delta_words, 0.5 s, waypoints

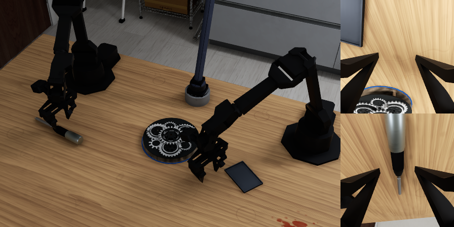R -415 1162 1218, -12 99 9, -57 0 -82, 62. L 107 1194 992, 1 100 0, -72 0 -69, 66. Camera 1231, -1 68 73, 100 1 0

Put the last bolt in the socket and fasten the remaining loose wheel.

R left 1 down 51 near 1 tipaway 0 open 1 L right 0
